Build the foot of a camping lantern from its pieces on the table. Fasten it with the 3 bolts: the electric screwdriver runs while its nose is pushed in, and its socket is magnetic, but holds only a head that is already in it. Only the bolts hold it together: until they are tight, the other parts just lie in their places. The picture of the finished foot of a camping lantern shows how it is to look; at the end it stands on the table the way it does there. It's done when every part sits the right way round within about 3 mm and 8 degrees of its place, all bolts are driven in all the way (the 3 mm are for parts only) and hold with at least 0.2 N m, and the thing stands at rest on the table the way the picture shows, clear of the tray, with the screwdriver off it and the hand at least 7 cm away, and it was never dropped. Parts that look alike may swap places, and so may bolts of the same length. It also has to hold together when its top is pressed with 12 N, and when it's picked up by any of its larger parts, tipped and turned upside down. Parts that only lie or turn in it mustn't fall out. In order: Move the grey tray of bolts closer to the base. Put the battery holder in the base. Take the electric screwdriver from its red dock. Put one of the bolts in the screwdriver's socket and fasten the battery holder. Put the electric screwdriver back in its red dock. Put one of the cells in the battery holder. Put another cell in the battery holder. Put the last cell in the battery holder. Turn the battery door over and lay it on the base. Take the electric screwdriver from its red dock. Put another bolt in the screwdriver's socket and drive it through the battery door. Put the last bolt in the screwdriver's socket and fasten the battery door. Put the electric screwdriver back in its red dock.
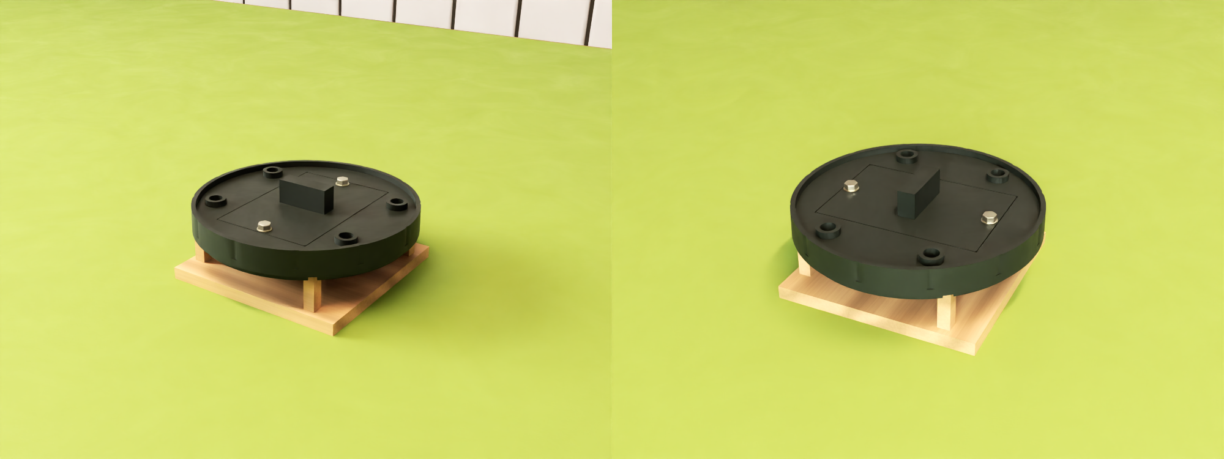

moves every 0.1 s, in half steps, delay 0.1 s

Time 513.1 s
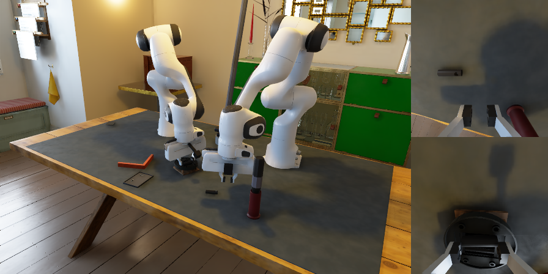C521 R483648560507600505419509443048e446514630 L525640502500600500599500487020e588504546

R499506498494500509500
R502506499495500508500
R502506499496500505500
R500508500498500504500
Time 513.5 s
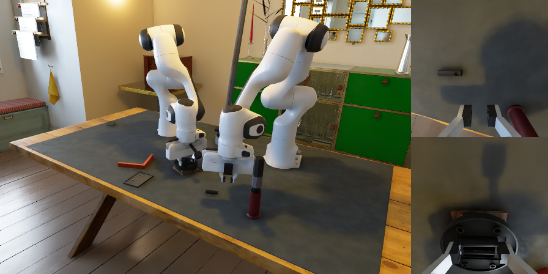C521 R483649559501600501418501443048e449514630 L525640502500600500599500487020e588504546

R500508500
R501506502
R501504502
hold
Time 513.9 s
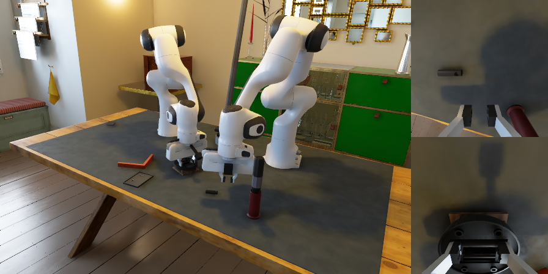C521 R483650559500600500418500443048e449515630 L525640502500600500599500487020e588504546

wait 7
R500500500
R500498500
hold
hold
hold
hold
hold
hold
R500500500500500500514
R500500500500500500503
R500498500
